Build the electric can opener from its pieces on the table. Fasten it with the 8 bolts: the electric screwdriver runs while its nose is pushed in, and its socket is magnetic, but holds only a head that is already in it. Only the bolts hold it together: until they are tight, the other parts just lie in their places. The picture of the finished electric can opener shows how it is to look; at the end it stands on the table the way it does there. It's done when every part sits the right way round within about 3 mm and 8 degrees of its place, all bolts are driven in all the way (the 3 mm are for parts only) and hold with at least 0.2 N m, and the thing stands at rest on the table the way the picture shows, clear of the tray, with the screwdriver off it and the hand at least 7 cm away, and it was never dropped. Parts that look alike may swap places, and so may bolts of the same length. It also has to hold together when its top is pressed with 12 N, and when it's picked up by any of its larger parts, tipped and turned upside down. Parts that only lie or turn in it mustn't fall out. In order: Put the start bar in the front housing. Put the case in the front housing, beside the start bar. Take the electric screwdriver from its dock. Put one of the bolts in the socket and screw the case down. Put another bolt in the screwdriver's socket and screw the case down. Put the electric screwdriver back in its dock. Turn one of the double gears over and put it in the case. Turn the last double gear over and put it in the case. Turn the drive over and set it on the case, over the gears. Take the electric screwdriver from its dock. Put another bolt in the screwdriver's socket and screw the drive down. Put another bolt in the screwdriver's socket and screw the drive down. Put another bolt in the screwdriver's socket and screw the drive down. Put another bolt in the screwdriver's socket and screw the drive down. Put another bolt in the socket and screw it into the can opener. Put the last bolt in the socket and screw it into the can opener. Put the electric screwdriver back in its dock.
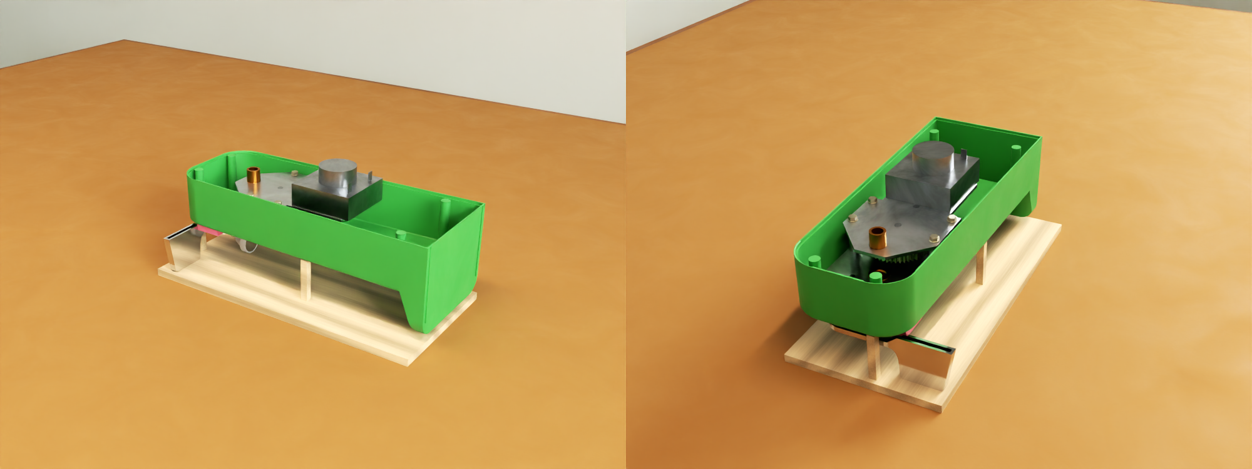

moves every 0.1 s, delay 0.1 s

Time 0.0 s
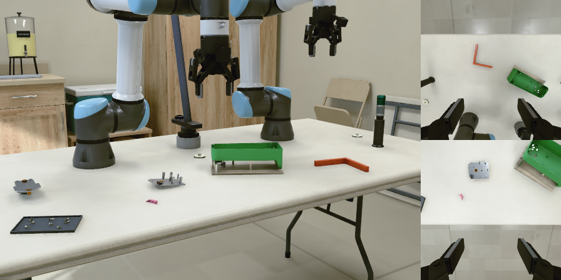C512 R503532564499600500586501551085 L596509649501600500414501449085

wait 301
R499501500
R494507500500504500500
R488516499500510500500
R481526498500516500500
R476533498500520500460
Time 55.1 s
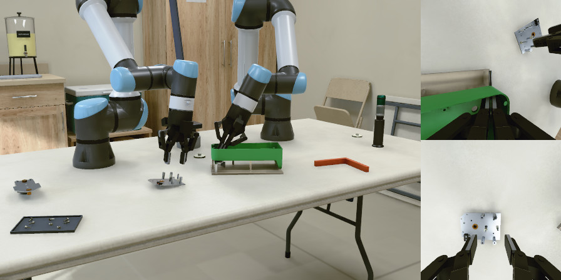C512 R473587604486599491582516555048 L510587635455589492411455499001

L500500499
hold
hold
hold
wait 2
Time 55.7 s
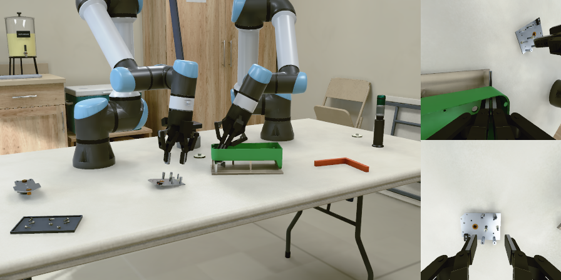C512 R473587604486599491582516555048 L510587634455589493411455498001

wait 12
L500500500500500500514
L500500500500500500504
hold
L500500500
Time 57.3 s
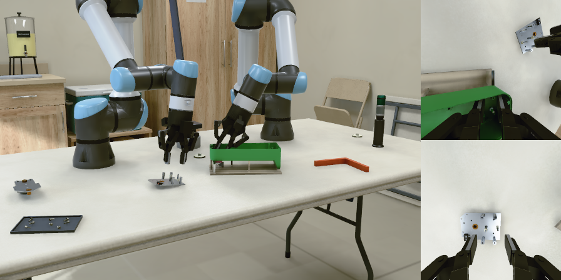C512 R473587604486599491582516555048 L510587634455589493411455498009

L501499500
L501498500
L502497500
L503495501
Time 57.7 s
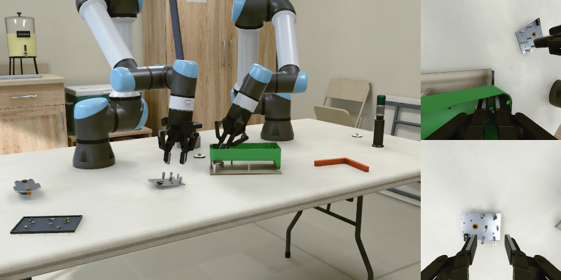C512 R473587604486599491582516555048 L510586634455589493411455498010

L504492501
L505490500
L505489500
L506488501
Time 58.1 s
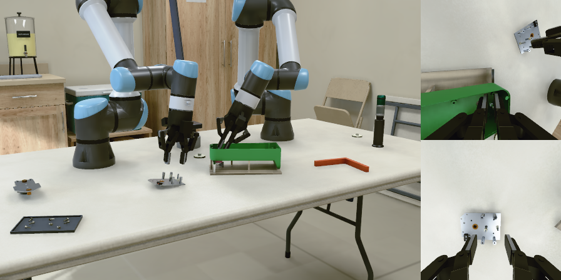C512 R473587604486599491582516555048 L512582635455589493411455498010

L506489501
L505490501
L503492501
L502495500
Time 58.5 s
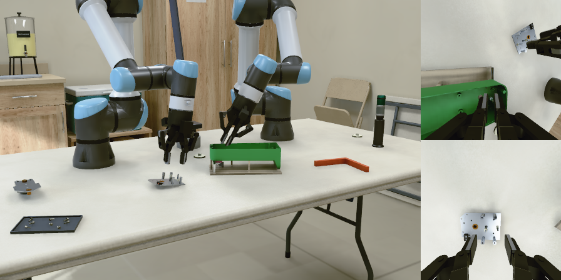C512 R473587604486599491582516555048 L514578635455589493411455498010

L502497500
L501499500
hold
hold
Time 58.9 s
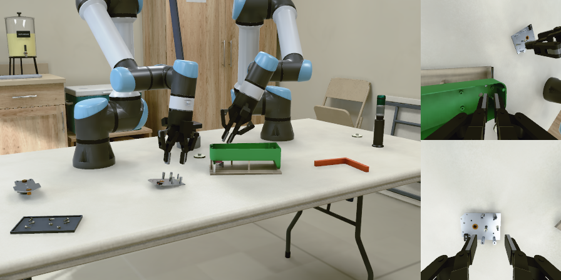C512 R473587604486599491582516555048 L515577635455589493411455498010

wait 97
R500502499
R500509498
R500516498
R499519498
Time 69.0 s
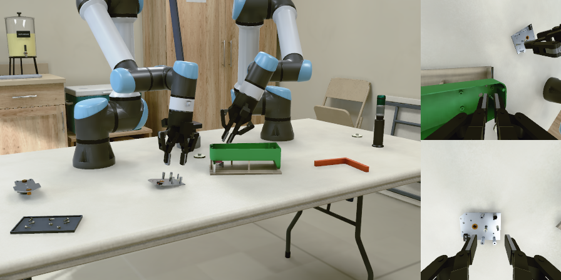C512 R473589603486599492582516555048 L515577635455589493411455498010

R499518498500500499500
R499515499
R499511499
R499505499
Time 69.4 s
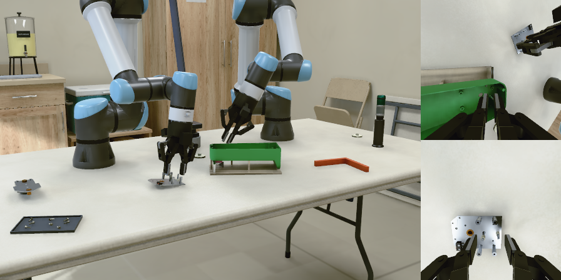C512 R473596602487599492582515555048 L515577635455589493411455498010

R499501500500500500460
R500500500500500500460
R500500500500500500460
R500500500500500500490
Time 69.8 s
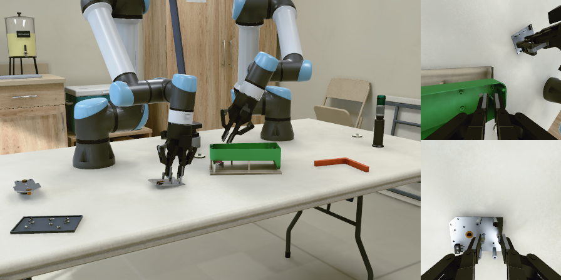C512 R473597602487599492582515555033 L515577635455589493411455498010

R500500500500500500490
R500500500500500500490
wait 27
R500496501 L504499502500499500540
R501486502500501500500 L513496507500497499540
R506474505500503499500 L523493513500494498540
R517467513500506498500 L534490519500491497516
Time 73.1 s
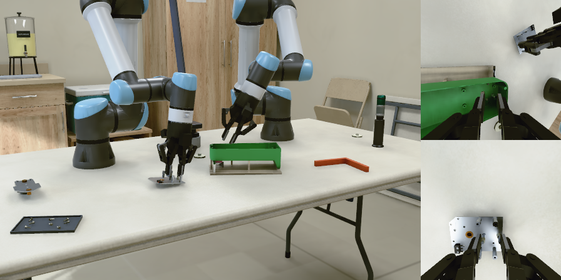C512 R473593603487599492583515554033 L519575637456589491411456496050

R527466520500508497500 L541488524501490496500
R533465525499510497500 L545487525501489496500
R536466528500512497500 L547487525502488495500
R538469528501512496500 L547486525502488495500
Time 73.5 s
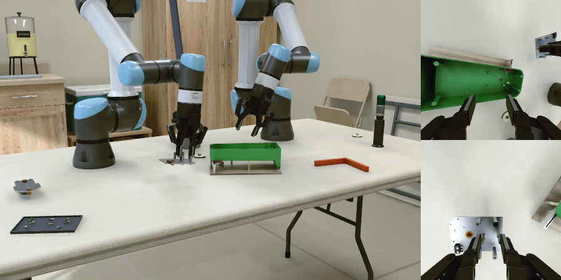C512 R485578612491599492590512542033 L537570648462591485410460481053

R539475527502512496500 L547486524502489496500
R542481530502513496500 L548486524502489496500
R543490531502513496500 L547486523503489495500
R545497532502513496500 L548486524503488495500
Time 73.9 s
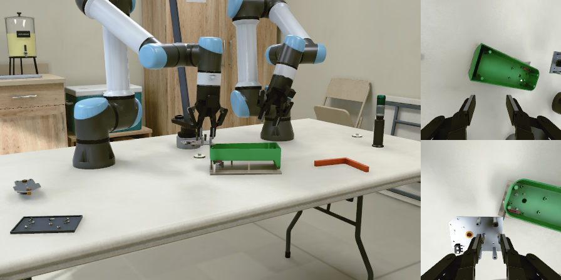C512 R502569625495600495597506524033 L558564659470594481413465464053

R543504530502512497500 L546487524503489496500
R541508529502510497500 L546486525504489496500
R534512525502509497500 L547485525504489496500
R520516515 L548486525504488496500
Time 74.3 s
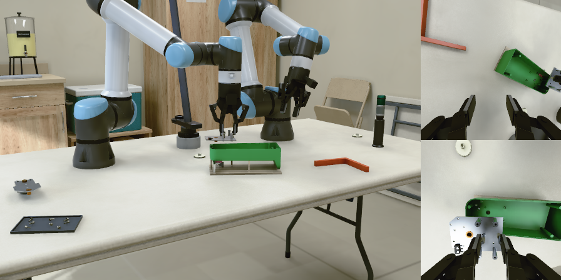C512 R520571638498600498600502507033 L578558670479596480419471449053

R508516506501502499500 L547487525504488496500
R502509502 L546486525504489496500
L546485525504489496500
L547486526504489497500
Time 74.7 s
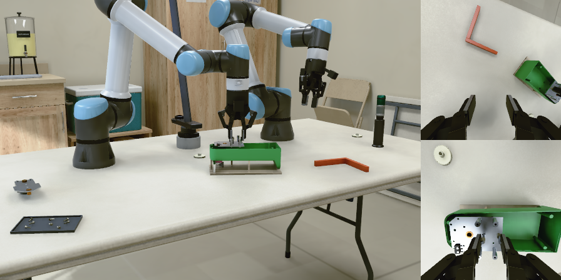C512 R524576641499600500600501503033 L598552681487597481428477434053

L547486526504489497500
R500500500 L547487525505489497500
L547489525505488497500
L549491525505488498500
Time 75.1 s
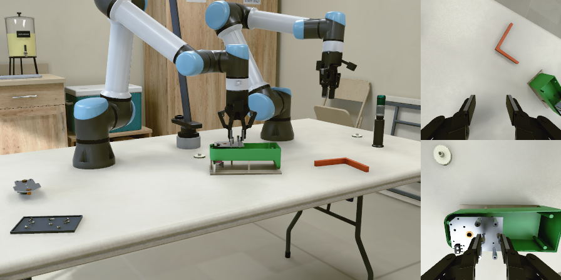C512 R524576641500600500600501503033 L618546693493599485440483422053

L549492525505489498500
L549494527505489498500
L549497527504488498500
L548501526504488498500
